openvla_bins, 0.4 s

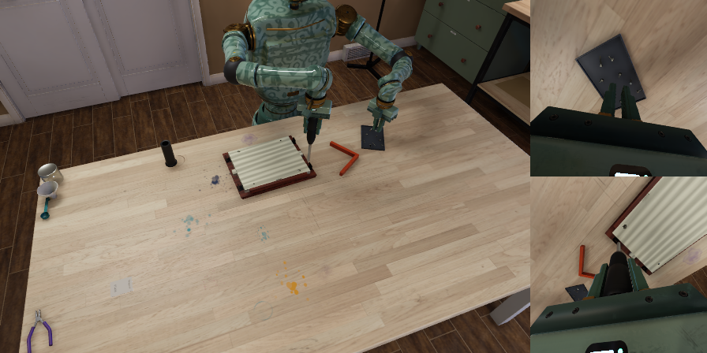R 167 -166 1259, 1 67 74, -98 -14 15, 33. L 470 -204 1479, 1 67 74, 66 55 -51, 11. Base. Camera 1030, -1 -67 -74

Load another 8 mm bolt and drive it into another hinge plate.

128 131 132 128 128 128 0 128 133 134 128 129 129 20 128 128 128
